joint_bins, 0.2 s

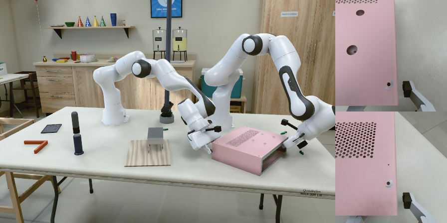R joints 66 65 -7 73 62 0 -53, 518 319 51, 37 57 -73, 84 -54 0, 40. L joints -46 38 -1 108 8 77 -174, 400 686 51, -37 -57 -73, -84 54 0, 40. Camera 1748 316 617, -94 -17 -29, -17 99 -1

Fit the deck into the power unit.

128 128 128 128 128 129 129 0 128 128 128 128 128 129 128 0
